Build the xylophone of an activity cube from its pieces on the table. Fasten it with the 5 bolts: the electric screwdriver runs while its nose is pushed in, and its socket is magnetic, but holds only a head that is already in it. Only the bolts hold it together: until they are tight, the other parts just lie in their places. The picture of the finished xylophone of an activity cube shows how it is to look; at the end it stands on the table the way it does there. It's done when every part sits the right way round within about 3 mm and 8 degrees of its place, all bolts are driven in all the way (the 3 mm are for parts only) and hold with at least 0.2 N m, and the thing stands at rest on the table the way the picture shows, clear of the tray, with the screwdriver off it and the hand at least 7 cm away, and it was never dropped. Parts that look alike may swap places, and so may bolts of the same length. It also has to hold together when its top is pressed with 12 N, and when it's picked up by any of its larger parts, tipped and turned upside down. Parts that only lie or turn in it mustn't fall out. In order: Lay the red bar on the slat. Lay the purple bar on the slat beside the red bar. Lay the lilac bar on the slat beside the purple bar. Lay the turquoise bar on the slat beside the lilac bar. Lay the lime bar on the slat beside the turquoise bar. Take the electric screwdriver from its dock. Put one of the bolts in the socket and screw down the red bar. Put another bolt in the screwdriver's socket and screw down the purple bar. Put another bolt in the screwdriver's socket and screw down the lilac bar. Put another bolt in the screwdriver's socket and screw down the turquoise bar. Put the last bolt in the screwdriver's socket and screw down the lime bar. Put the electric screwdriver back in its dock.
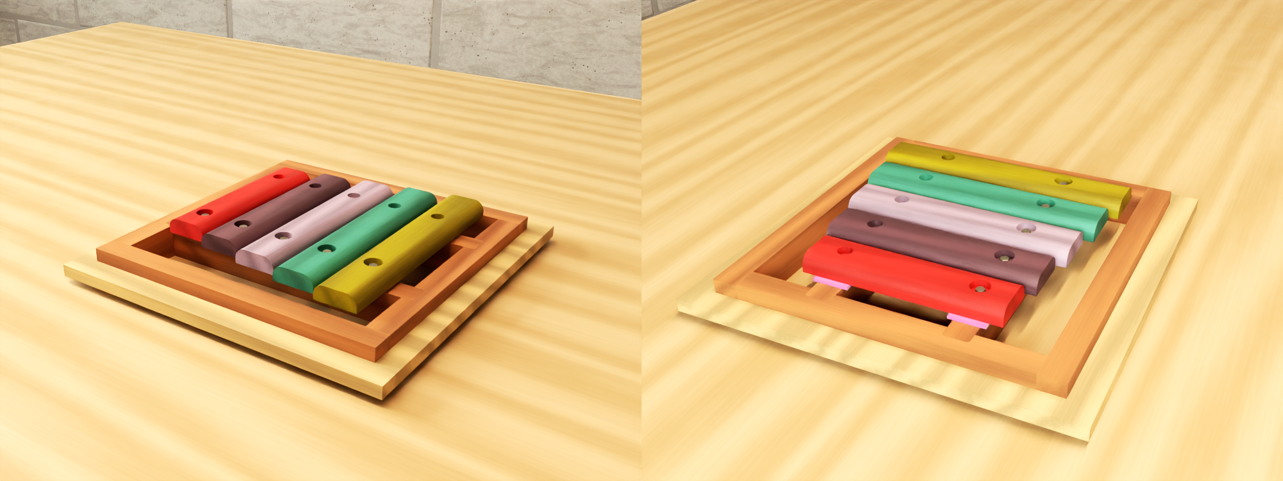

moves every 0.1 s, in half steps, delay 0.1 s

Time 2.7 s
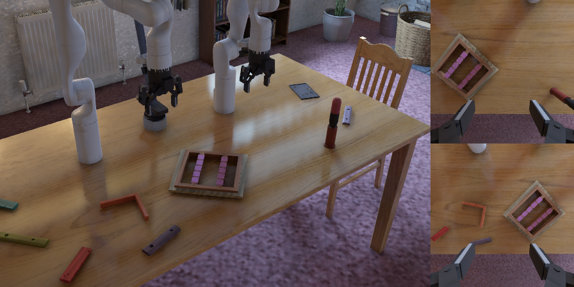C533 R459699597501600500581499559085e389606628 L540707655499600500581501559085e533607731

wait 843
R499504493
R497510481
R494522460500502500495
R494532439500504500500
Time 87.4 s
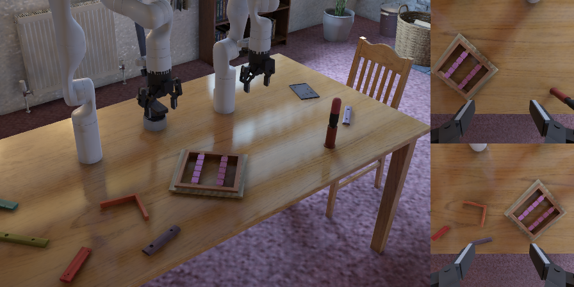C533 R459701593502600500581499559085e389607626 L540707656499600500581501559085e533607731

R491542420500510500487
R487546410500516500500
R488548404500522500492
R486550403500524500500
